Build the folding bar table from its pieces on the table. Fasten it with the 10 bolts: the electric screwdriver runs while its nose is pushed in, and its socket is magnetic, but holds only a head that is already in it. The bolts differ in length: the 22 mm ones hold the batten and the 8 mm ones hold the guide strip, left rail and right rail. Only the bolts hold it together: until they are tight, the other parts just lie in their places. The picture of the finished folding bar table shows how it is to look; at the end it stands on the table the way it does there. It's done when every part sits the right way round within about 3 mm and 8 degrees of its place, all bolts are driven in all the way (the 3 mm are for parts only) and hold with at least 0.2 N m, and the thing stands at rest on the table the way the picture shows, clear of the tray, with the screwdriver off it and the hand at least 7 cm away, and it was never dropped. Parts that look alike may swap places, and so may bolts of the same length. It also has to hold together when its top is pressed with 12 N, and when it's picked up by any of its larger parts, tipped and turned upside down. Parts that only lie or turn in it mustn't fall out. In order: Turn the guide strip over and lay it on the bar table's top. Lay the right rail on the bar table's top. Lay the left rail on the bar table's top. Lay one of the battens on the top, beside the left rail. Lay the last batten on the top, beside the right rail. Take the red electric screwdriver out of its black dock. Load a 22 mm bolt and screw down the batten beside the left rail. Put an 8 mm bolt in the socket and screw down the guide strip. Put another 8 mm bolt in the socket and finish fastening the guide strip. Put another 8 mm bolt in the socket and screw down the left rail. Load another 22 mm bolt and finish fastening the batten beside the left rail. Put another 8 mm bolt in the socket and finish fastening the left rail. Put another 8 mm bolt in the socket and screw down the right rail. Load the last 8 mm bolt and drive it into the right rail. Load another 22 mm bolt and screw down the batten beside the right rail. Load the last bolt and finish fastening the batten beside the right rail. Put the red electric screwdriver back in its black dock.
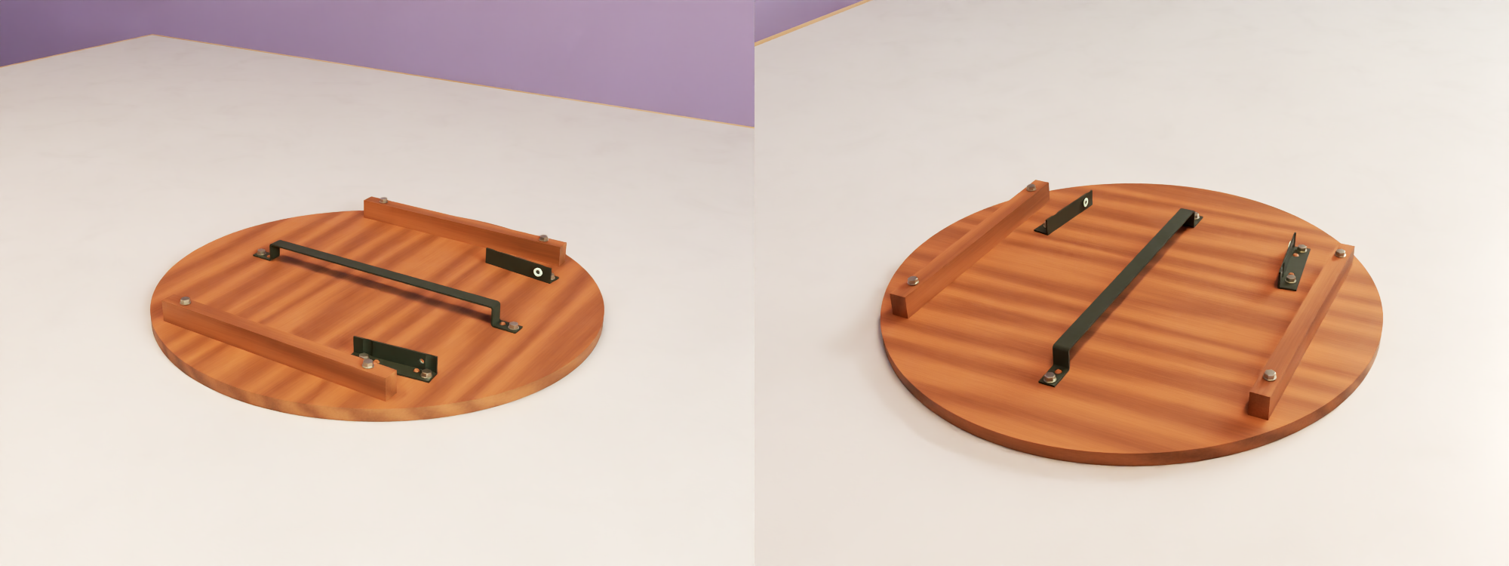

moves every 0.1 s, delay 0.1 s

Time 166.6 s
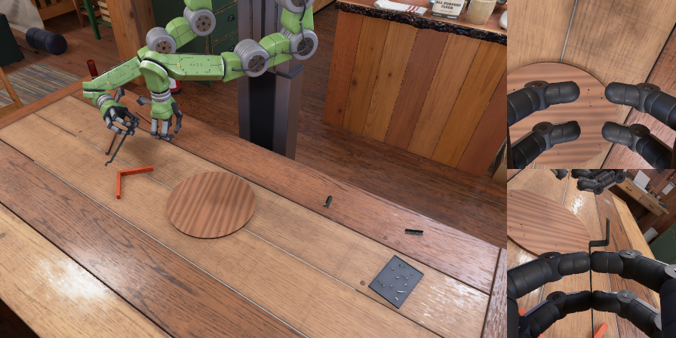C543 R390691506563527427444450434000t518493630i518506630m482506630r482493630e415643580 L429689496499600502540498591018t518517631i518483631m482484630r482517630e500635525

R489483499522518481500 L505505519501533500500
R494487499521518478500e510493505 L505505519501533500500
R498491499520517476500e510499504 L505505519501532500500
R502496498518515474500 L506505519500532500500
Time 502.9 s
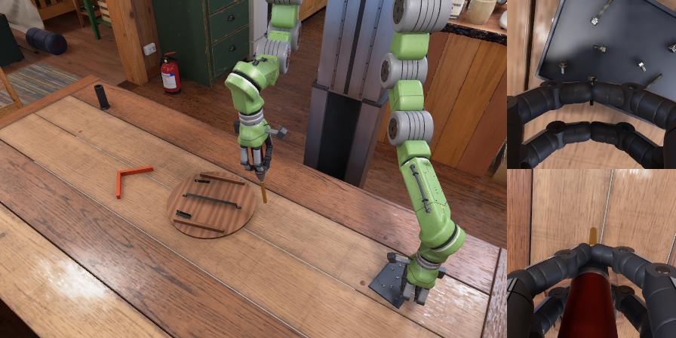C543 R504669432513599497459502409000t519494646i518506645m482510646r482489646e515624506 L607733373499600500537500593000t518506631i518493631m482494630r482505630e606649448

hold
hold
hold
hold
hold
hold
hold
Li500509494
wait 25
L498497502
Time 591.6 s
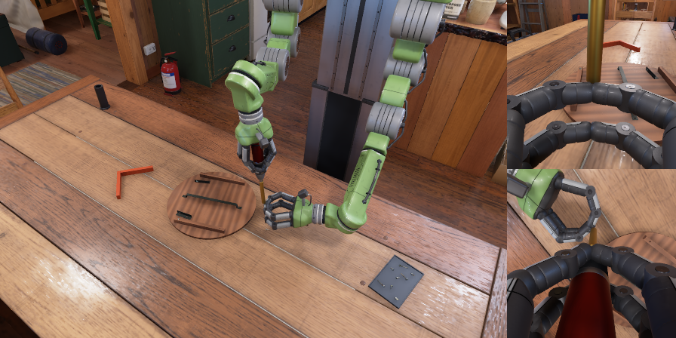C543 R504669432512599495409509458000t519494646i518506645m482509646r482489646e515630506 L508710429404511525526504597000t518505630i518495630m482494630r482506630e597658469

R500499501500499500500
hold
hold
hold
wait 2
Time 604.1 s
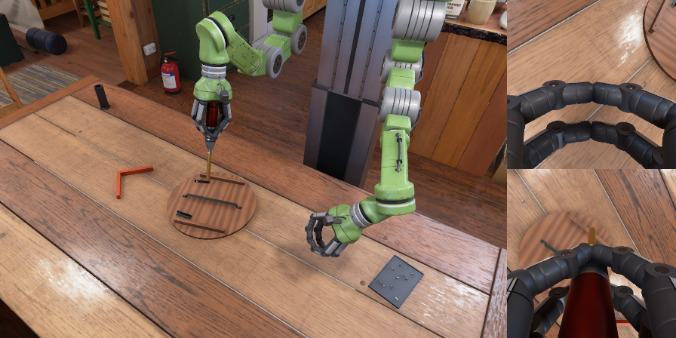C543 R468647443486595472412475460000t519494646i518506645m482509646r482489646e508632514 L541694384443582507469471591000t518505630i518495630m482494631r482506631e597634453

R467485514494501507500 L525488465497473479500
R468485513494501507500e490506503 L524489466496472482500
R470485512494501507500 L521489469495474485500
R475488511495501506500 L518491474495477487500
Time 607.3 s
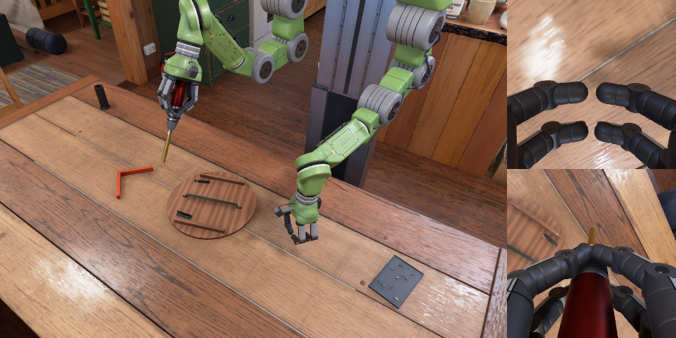C543 R447639451472587461416457466000t519494646i518506645m482509646r482489646e502637516 L530717411491599495468502595005t518511630i518489630m482490631r482511631e589643467

L479524541503516496500
L482524537503513497500
L485522530502511498500
L489519523502508498500
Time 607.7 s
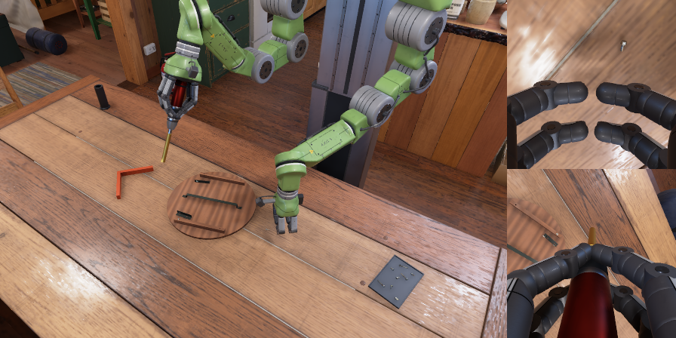C543 R447639451472587461416457466000t519494646i518506645m482509646r482489646e502637516 L521728428497600500491500600005t518511630i518489630m482490631r482511631e584646470

L493514515501506499500
L497510508
L500505504
L501501501
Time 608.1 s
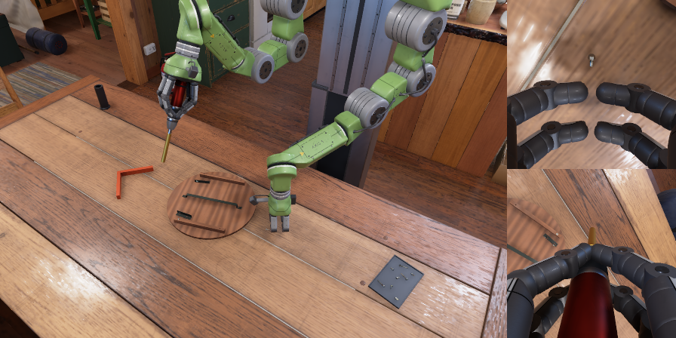C543 R447639451472587461416457466000t519494646i518506645m482509646r482489646e502637516 L519733432499600501496499600005t518511630i518489630m482490631r482511631e582647470

hold
hold
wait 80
L501500501
L500501500500501500500
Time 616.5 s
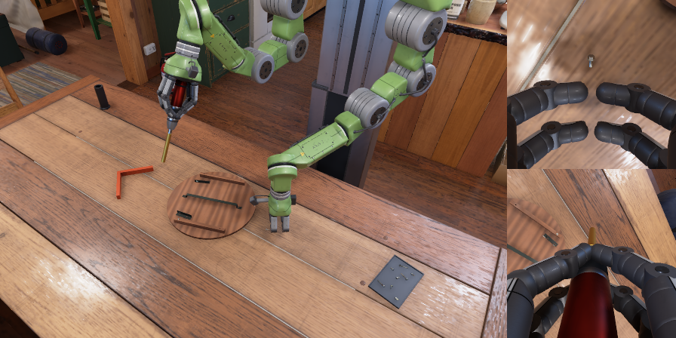C543 R447639451472587461416457466000t519494646i518506645m482509646r482489646e502637516 L519733432498600501496499600005t518511630i518489630m482490631r482511631e582648470

L498503500
L496505499500502500500
L495508499
L495508499500502500500
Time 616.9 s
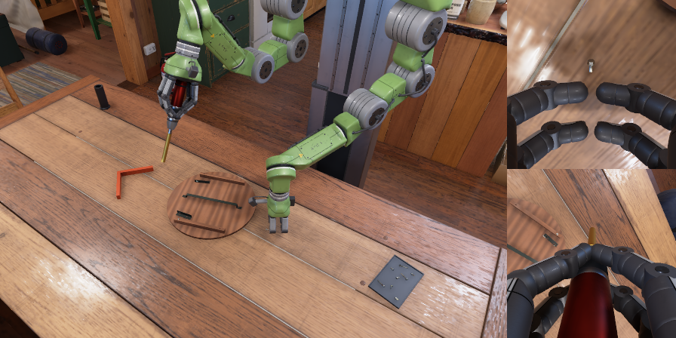C543 R447639451472587461416457466000t519494646i518506645m482509646r482489646e502637516 L518735431499600501498499600005t518511630i518489630m482490631r482511631e580648469

L497508500
L498506500
L500505501
hold
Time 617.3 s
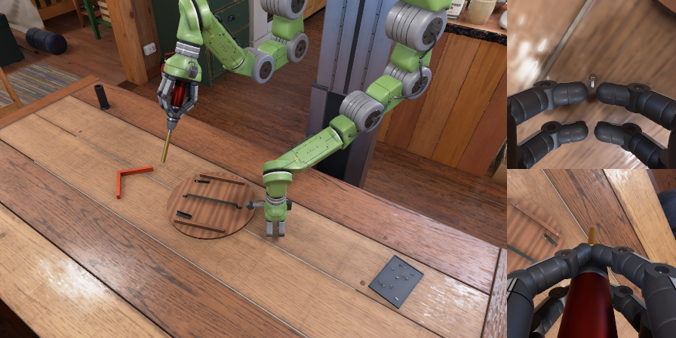C543 R447639451472587461416458466000t519494646i518506645m482509646r482489646e502637516 L516738431499600501500499600005t518511630i518489630m482490631r482511631e578649468

L502501501
hold
hold
hold
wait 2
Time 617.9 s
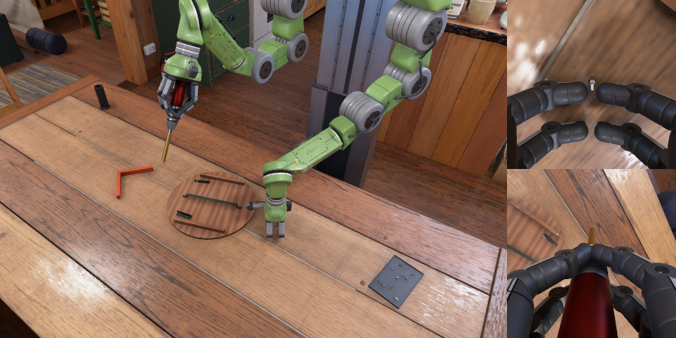C543 R447639451472587461416457466000t519494646i518506645m482509646r482489646e502637516 L516739431499600501500499600005t518511630i518489630m482490631r482511631e578649468

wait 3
Lt500495500i500504500m500504500r500496500
Li500505500m500505500r500495500
Lt500495500m500505500r500495500
Lt500501500i500501500m500501500r500499500
Lt500499499i500502499m500503498r500498498
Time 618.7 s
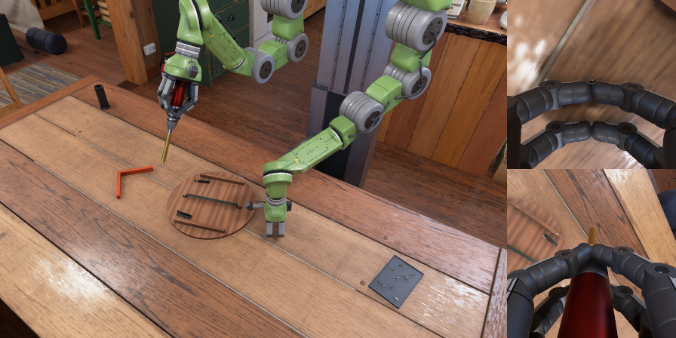C543 R447639451472587461416458466000t519494646i518506645m482509646r482489646e502637516 L516739431499600501500499600000t518506631i518493631m482493631r482507631e578649468

L501501501r500497498
L501503501
L501503500i500502499
L501502500
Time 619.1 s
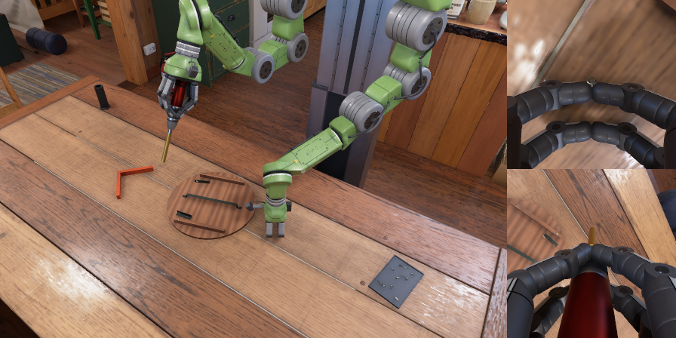C543 R447639451472587461416457466000t519494646i518506645m482509646r482489646e502636516 L516739431499600501500499600000t518506630i518493630m482494630r482507630e578650468

hold
hold
R501499500
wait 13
L501500500m500503499
L501498500t500498499
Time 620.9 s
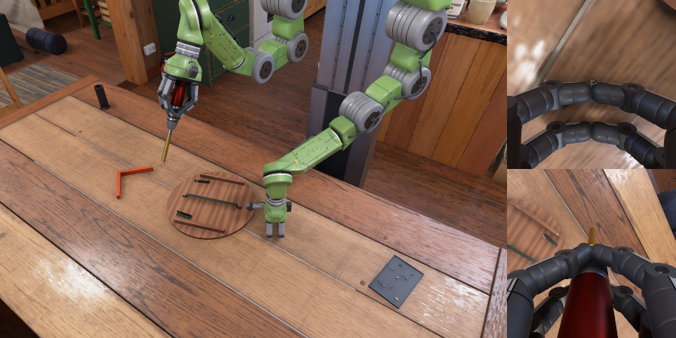C543 R447639451472587460416457466000t519494646i518506645m482509646r482489646e502637516 L516739431499600501500499600000t518507630i518493630m482494630r482507630e578650468

L501494500
L501490501i500503499
L501487501
L501487501
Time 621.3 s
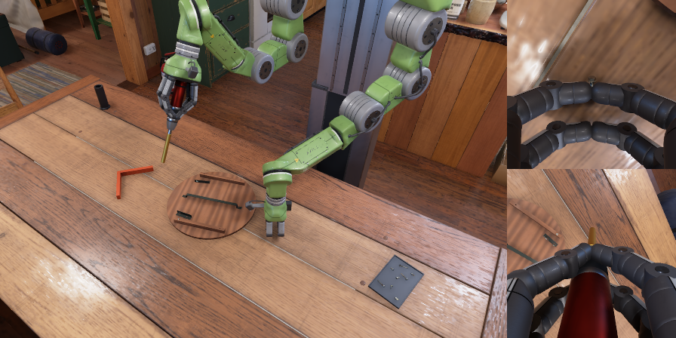C543 R447639451472587461416458466000t519494646i518506645m482509646r482489646e502637516 L516737431499600501500499600000t518506630i518493631m482494631r482507630e579649468

L501489500
hold
L501497500
hold
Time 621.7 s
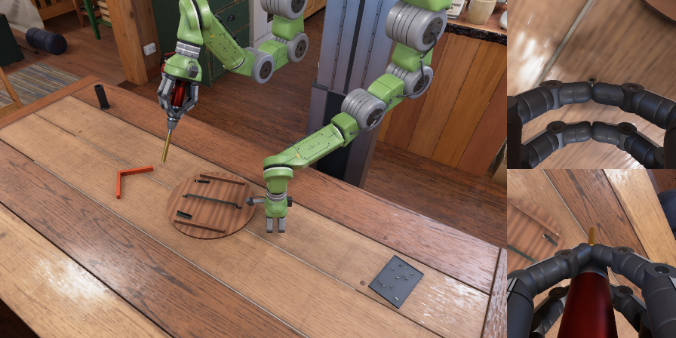C543 R447639451472587461416457466000t519494646i518506645m482509646r482489646e502637516 L516734431499600501500499600000t518506630i518493631m482494631r482507630e579648469

hold
hold
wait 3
Li500503498
hold
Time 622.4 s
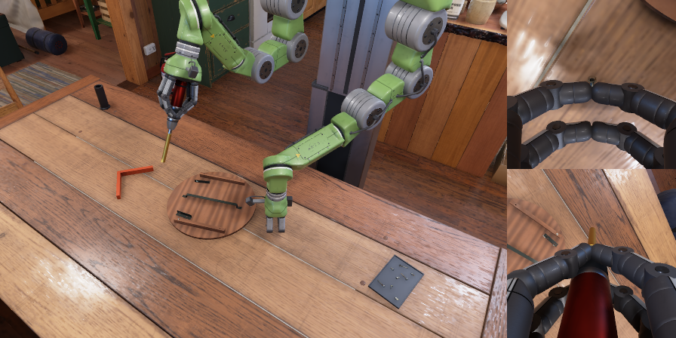C543 R447639451472587461416457466000t519494646i518506645m482509646r482489646e502637516 L516733431499600501500499600000t518506630i518493631m482494631r482507630e579648469

hold
hold
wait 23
Lt500499500
hold
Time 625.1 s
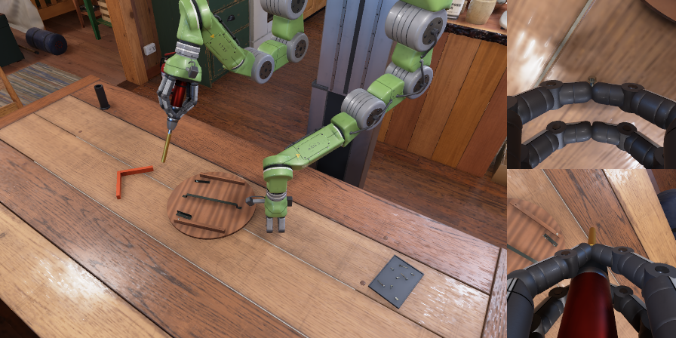C543 R447639451472587461416458466000t519494646i518506645m482509646r482489646e502637516 L516733431499600501500499600000t518506630i518493631m482494631r482507630e579648469

hold
hold
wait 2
R503499500 L501499500
R507500498501499500500 L501497499501500501500
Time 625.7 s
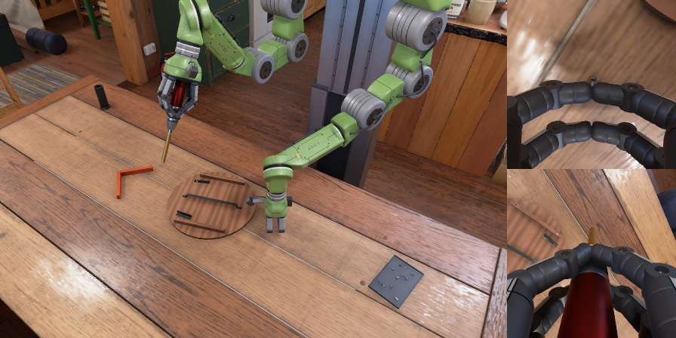C543 R448639451472587461416457466000t519494646i518506645m482509646r482489646e502637516 L516733431499600501500499600000t518506631i518493631m482494631r482507630e579648469

R513502494502499499500 L502494497503501502500
R520505489502499497500 L505492494506502503500
R528508484503499496500 L509490489510502506500
R536510480504499496500 L512488484514503510500
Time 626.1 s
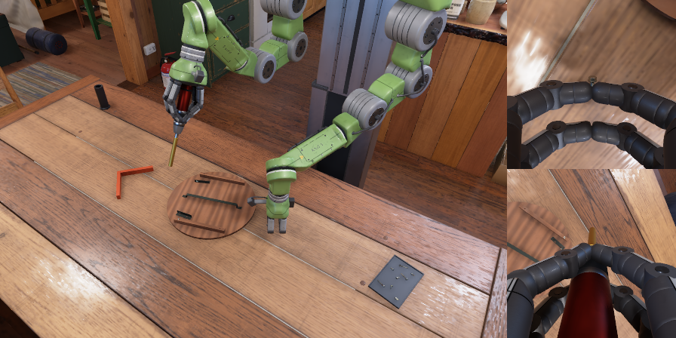C543 R453641447474589462415461464000t519494646i518506645m482509646r482489646e503636515 L517731430496600507502493600000t518506631i518493631m482494631r482507630e580647468

R542511476505498495500 L515488480517503513500
R544512474505498494500 L518490477518503517500
R544512473505498494500e509495485 L519491475517503521500
R544514474505498494500 L519492476514502524500
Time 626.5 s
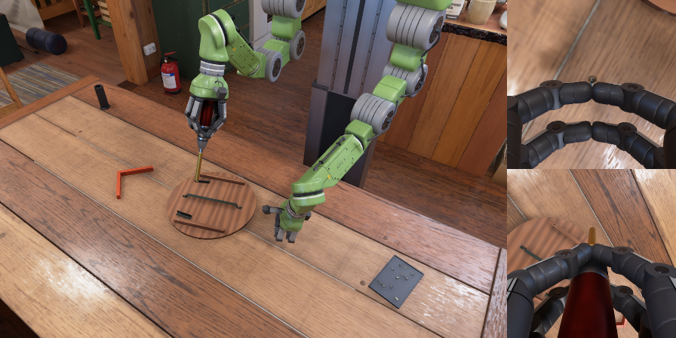C543 R470646437482593469414470460000t519494646i518506645m482509646r482489646e508634512 L523726421476592531510471595000t518506631i518493631m482494631r482507630e584646460

R545514474505498494500 L518491477511500525500
R545513474505498494500 L517491478508498527500t500498499
R545512474505498494500 L517492479504496528500
R544513474505498494500e508494477 L517492480500494528500
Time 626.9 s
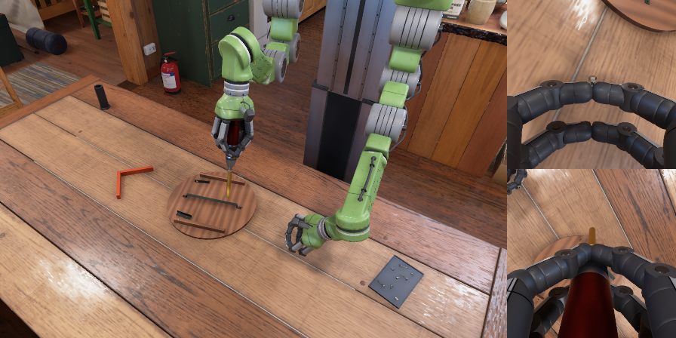C543 R489653426490597476413480455000t519494646i518506645m482509646r482489646e513631505 L529723411445572542522464591000t518506631i518493630m482494631r482507630e590648452

R544513474505498494500 L516492481497493527500
R543514474505498494500 L515493483495492526500
R543513473505498494500 L514493483493490526500
R543514473505498493500 L514494484491488525500
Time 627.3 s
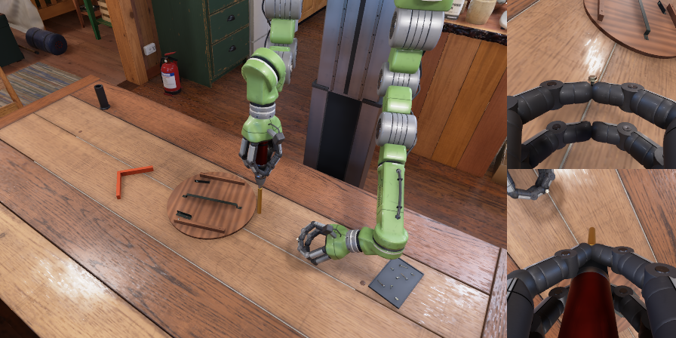C543 R509660413500599486413493452000t519494646i518506645m482509646r482489646e518627493 L536719402415543529523480595000t518506631i518493630m482494631r482507630e600654451

R543513474504498493500e510494472 L513494485489487523500i500502499
R542512476504498494500 L511494487489487520500e509510507
R538511478504498495500 L509493491490488516500
R532508481502499495500 L507491493492490512500
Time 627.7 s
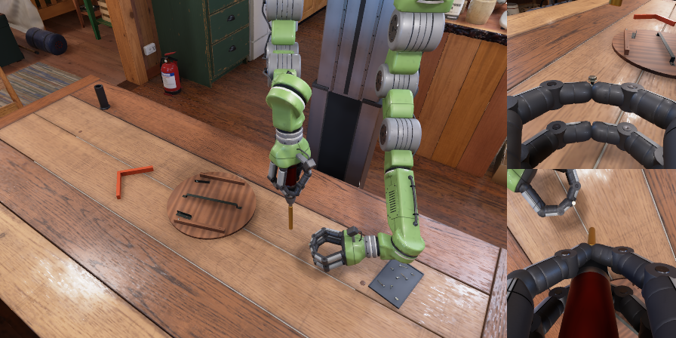C543 R525665404507599493414503449000t519494646i518506645m482509646r482489646e521625484 L540716395403521510510498599000t518506631i518493630m482494631r482507630e603659454

R525508486502499496500 L504495497494493509500
R517504491501499497500 L501495498497496505500
R509501495 L500496500498498502500
R503500499
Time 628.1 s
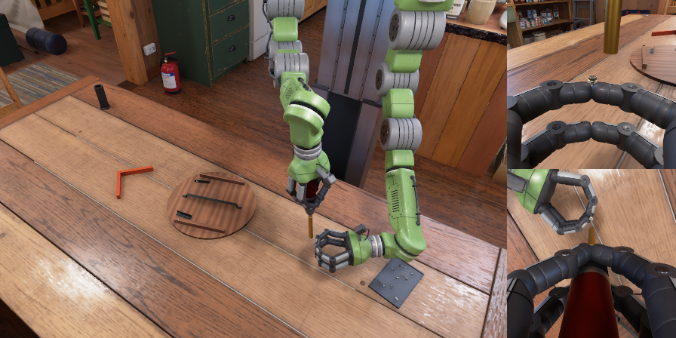C543 R536668398512599497415509448000t519494646i518506645m482509646r482489646e525621476 L542714393401511500501506600000t518506631i518493630m482494631r482507630e605660456

L500498502500500501500
hold
hold
hold
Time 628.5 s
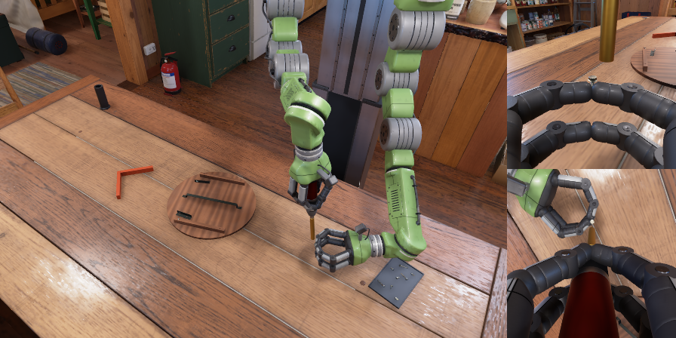C543 R536668398512599496415509448000t519494646i518506645m482509646r482489646e525621476 L542713393401510500500506600000t518506631i518493630m482494631r482507630e605660456

Lt500498498
hold
hold
hold
hold
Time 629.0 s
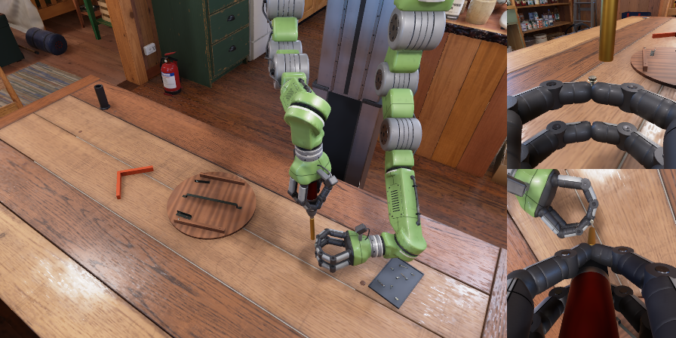C543 R536668398512599496415509448000t519494646i518506645m482509646r482489646e525621476 L542714393401510500500505600000t518506630i518493631m482494631r482507630e605660456

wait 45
Lt500499499
hold
hold
hold
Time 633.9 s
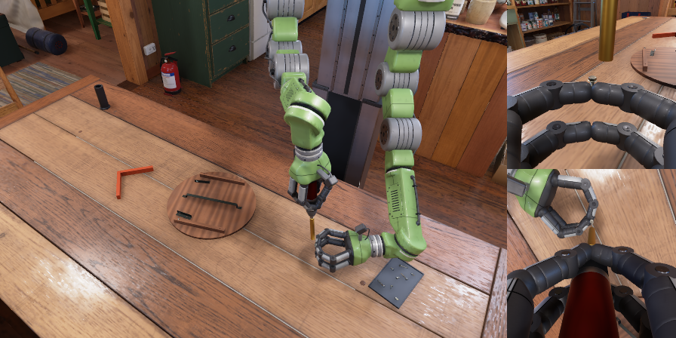C543 R536668398512599496415509448000t519494646i518506645m482509646r482489646e525621476 L542714393401511500501505600000t518506630i518493631m482494631r482507630e605660456

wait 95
L499499502t500496498i500506496m500506496r500494496
L499498503502500500500t500494496i500510494m500510494r500490494
L498497505505500500500t500492495i500512492m500512492r500488492
L497496506507499500500r500488493
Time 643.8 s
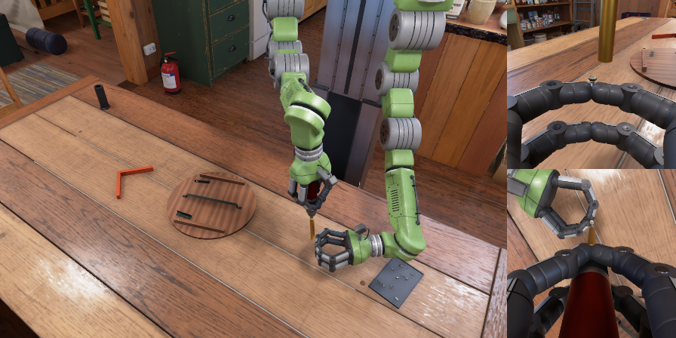C543 R536668398512599496415509448000t519494646i518506645m482509646r482489646e525621476 L541713393401510500500503600000t518506630i518493630m482495630r482506630e605660456

L496496507508499500500
L497497508509499500500
L497497506508499501500
L498498505505499501500
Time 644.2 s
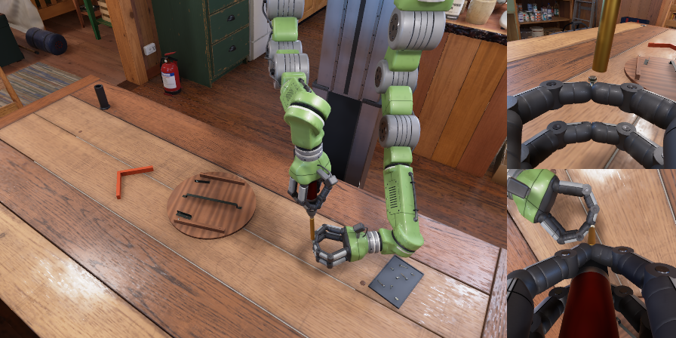C543 R536668398512599496415509448000t519494646i518506645m482509646r482489646e525621476 L540712396401511500499491600000t518506630i518493630m482495630r482506630e605660459

L499497503
L500497502501500500500
L499497502
L499497502
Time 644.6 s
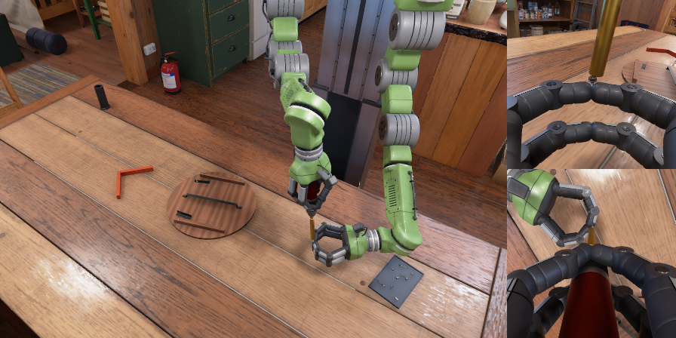C543 R536668398512599496415509448000t519494646i518506645m482509646r482489646e525621476 L540711396400510500499488599000t518506630i518493630m482495630r482506630e604659460

L499497502
L500497501
L500497501
hold
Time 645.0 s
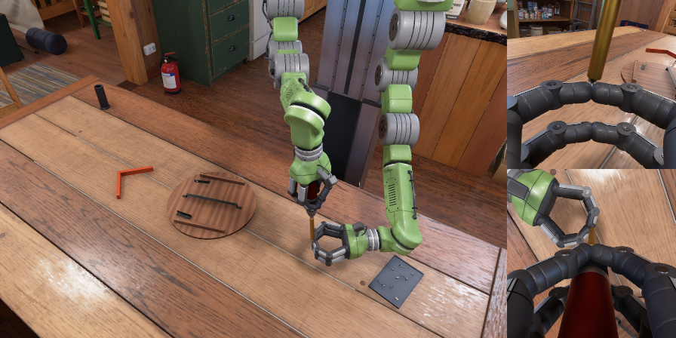C543 R536668398512599496415509448000t519494646i518506645m482509646r482489646e525621476 L540711396400510500499488599000t518506630i518493630m482495630r482506630e604659460

hold
L500498502
L500498503
hold
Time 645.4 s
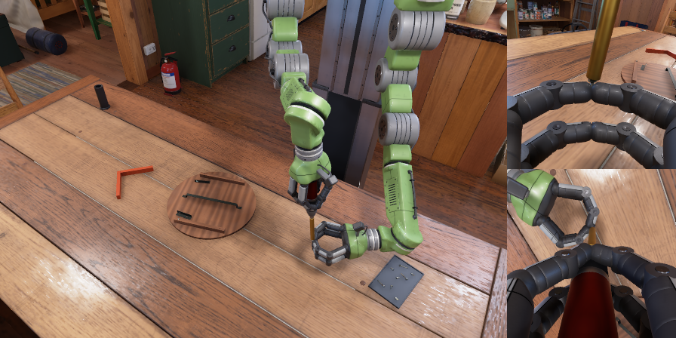C543 R536668398512599496415508448000t519494646i518506645m482509646r482489646e525621476 L540710396400510500499488599000t518506630i518493630m482495630r482506630e604659460

hold
L500499502
L500499503499500500500
L499499503498500500500
L499499501496500500500
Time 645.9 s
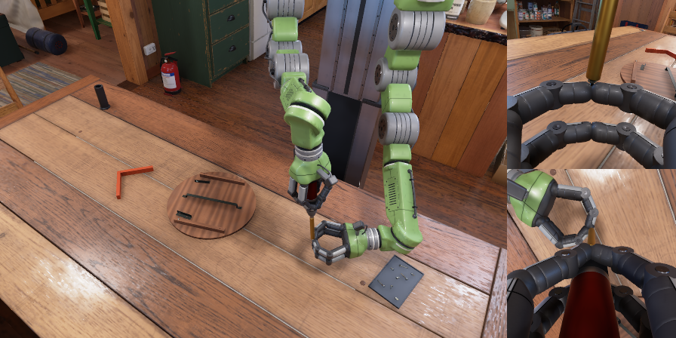C543 R536668398512599496415509448000t519494646i518506645m482509646r482489646e525621476 L540711397400510500499489599000t518506630i518493630m482495630r482506630e604659461

L500498499492501500500
L500498498490501500500
L499498498489501499500
L499498499491501499500
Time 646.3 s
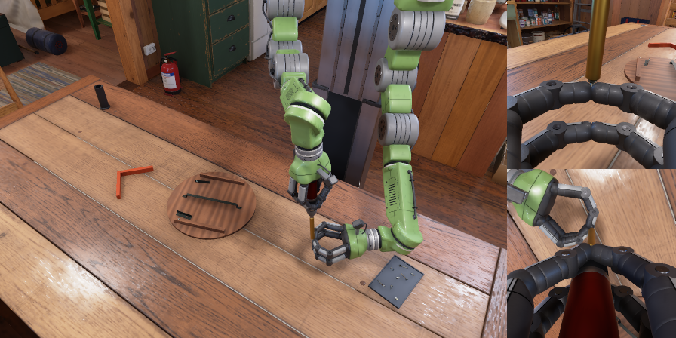C543 R536668398512599496415509448000t519494646i518506645m482509646r482489646e525621476 L540710396400510500500499600000t518506630i518493630m482495630r482506630e604660461

L500497500
hold
hold
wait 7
R500500501499492500500
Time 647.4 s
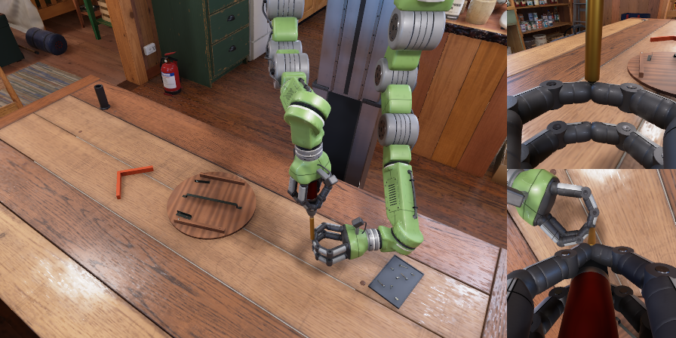C543 R536668398512599496415508448000t519494646i518506645m482509646r482489646e525621476 L540710396401511500500505600000t518506630i518493631m482495630r482506630e604660461

R500500501497478501500
R500499502496467501500
R500500502496463502500
R500499502496467502500
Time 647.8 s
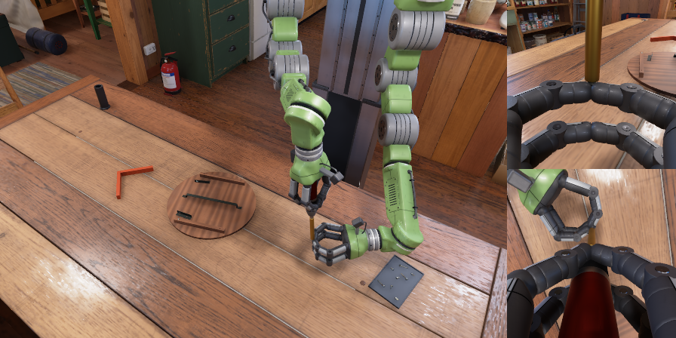C543 R536668398512599496431506427000t519494646i518506645m482509646r482489646e525622476 L540710396401511500500505600000t518506630i518493631m482495630r482506630e604660461

R500499502497475501500
R500499502499495500500
R500499502502519499500e499500499
R500500502504537498500
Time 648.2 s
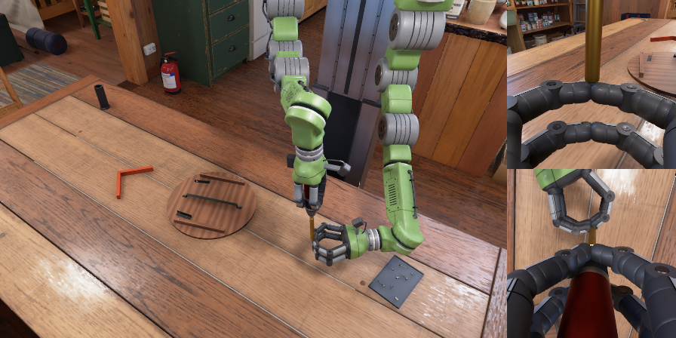C543 R535668398512599496455502411000t519494646i518506645m482509646r482489646e525623475 L540710396401511500500505600000t518506630i518493631m482495630r482506630e604660461

R500499502506547497500
R500499503506551497500
R500499503506552497500e499493502
R500500503506549498500e500500501
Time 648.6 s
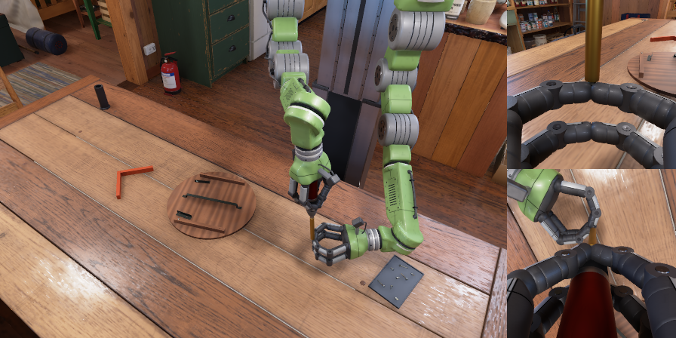C543 R536668398513599496414509450000t519494646i518506645m482509646r482489646e525620476 L540710396401510500500505600000t518506630i518493631m482495630r482506630e604660461

R500499502505544498500
R500499502503526499500
R500498501500503500500
R500498501498483501500
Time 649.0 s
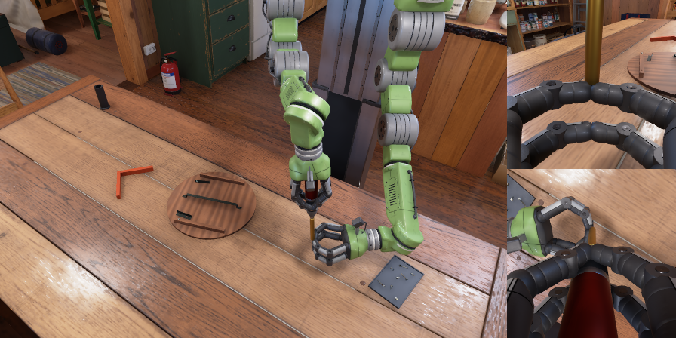C543 R536668397513599496401513507000t519494646i518506645m482509646r482489646e525620477 L540710396401510500500505600000t518506630i518493631m482495630r482506630e604660461

R500498502496469501500
R500498502495464501500
R499499502496464502500
R499498501497473501500
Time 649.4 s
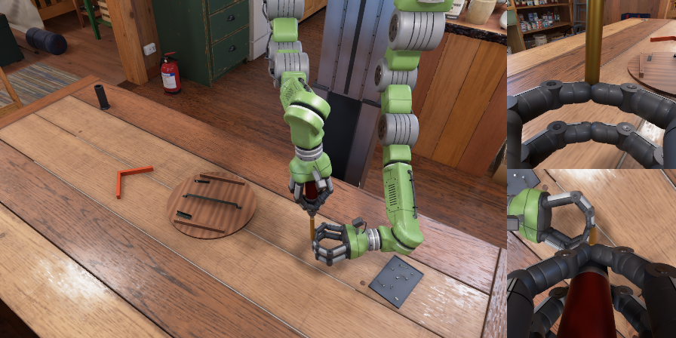C543 R536669398513599496405511471000t519494646i518506645m482509646r482489646e525621477 L540710396401511500500505600000t518506630i518493631m482495630r482506630e604660461

hold
R500498502499497500500
hold
hold
